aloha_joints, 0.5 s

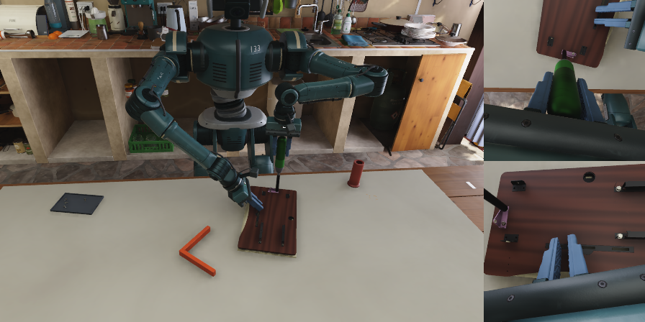R joints 82 16 -127 87 -58 15 -50, 428 51 791, 1 65 -76, 100 0 1, 12. L joints 87 44 -93 127 -96 87 71, 342 133 953, 1 0 -100, -21 -98 0, 32. Torso joints 419. Base. Camera 1277 -111 1543, -83 10 -55, 10 99 2
[1.512, 0.760, -1.632, 2.218, -1.676, 1.516, 1.246, 0.30, 1.435, 0.285, -2.219, 1.511, -1.010, 0.253, -0.868, 0.11, 0.419, 0.000, 0.000, 0.000]

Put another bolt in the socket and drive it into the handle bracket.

[1.511, 0.756, -1.630, 2.206, -1.670, 1.517, 1.238, 0.00, 1.436, 0.285, -2.220, 1.511, -1.010, 0.253, -0.868, 0.11, 0.419, 0.000, 0.000, 0.000]
